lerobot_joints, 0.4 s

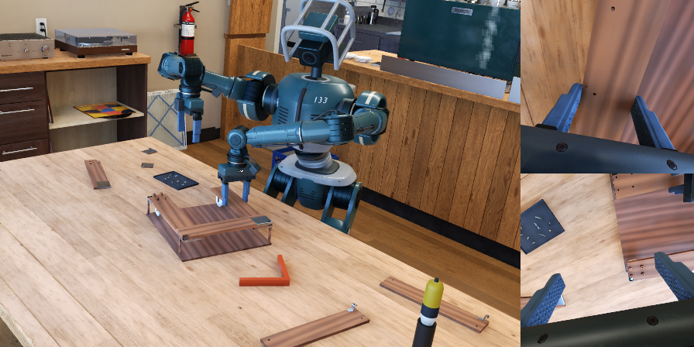R joints 119 56 -100 106 -71 99 -97, 420 -261 252, 0 0 -100, 54 84 0, 110. L joints 97 0 -105 83 -81 76 -43, 424 -73 71, 0 1 -100, 83 -56 0, 60. Torso joints 301. Base. Camera 1882 700 803, -84 -40 -36, -46 89 8
{"right_j1.pos": 119.0, "right_j2.pos": 56.1, "right_j3.pos": -99.9, "right_j4.pos": 106.3, "right_j5.pos": -70.6, "right_j6.pos": 99.3, "right_j7.pos": -97.2, "right_grip.pos": 100, "left_j1.pos": 97.3, "left_j2.pos": 0.1, "left_j3.pos": -105.3, "left_j4.pos": 82.8, "left_j5.pos": -80.6, "left_j6.pos": 76.2, "left_j7.pos": -43.2, "left_grip.pos": 54, "t1.pos": 301.1, "forward.pos": 0.0, "left.pos": 0.0, "turn_left.pos": 0.0}

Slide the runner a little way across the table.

{"right_j1.pos": 119.1, "right_j2.pos": 56.2, "right_j3.pos": -99.9, "right_j4.pos": 106.4, "right_j5.pos": -70.6, "right_j6.pos": 99.4, "right_j7.pos": -97.1, "right_grip.pos": 100, "left_j1.pos": 97.6, "left_j2.pos": 0.9, "left_j3.pos": -105.4, "left_j4.pos": 85.3, "left_j5.pos": -80.9, "left_j6.pos": 75.8, "left_j7.pos": -41.6, "left_grip.pos": 45, "t1.pos": 301.1, "forward.pos": 0.0, "left.pos": 0.0, "turn_left.pos": 0.0}
